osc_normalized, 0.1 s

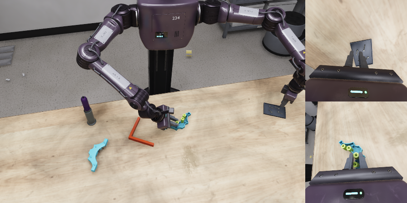R 493 4 44, -12 69 -72, 97 -6 -22, 16. L 437 593 51, -2 -3 -100, 79 -61 0, 16. Base. Camera 1183 -183 1108, -62 6 -79, 10 99 0

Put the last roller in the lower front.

[-0.001, 0.002, -0.013, 0.000, 0.000, 0.000, 1.00, 0.000, 0.000, 0.000, 0.000, 0.000, 0.000, 0.71, 0.000, 0.000, 0.000]
